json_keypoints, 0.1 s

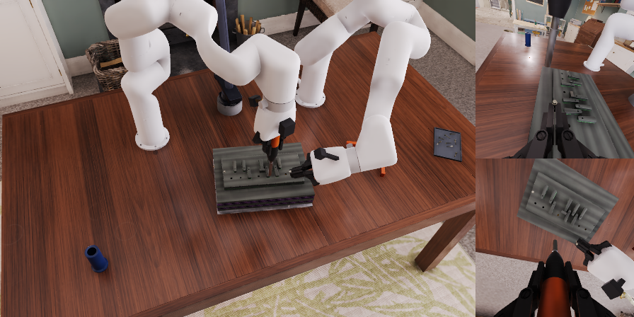R 486 -48 1070, 0 -1 -100, -21 98 -1, 29. L 493 46 910, -33 -88 -35, -94 26 22, 2. Camera 1114 -387 1861, -60 23 -77, 35 94 1
{"right": {"points": [486.5, -46.9, 1189.7, 491.2, -72.1, 1069.9, 481.0, -23.7, 1069.5]}, "left": {"points": [532.1, 151.5, 952.3, 482.5, 49.1, 912.6, 503.2, 43.4, 907.7]}}

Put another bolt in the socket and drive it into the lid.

{"right": {"points": [486.6, -46.8, 1190.4, 488.2, -57.6, 1070.5, 484.1, -38.1, 1070.3]}, "left": {"points": [529.5, 112.0, 940.6, 480.3, 7.3, 907.0, 499.2, 0.8, 905.7]}}
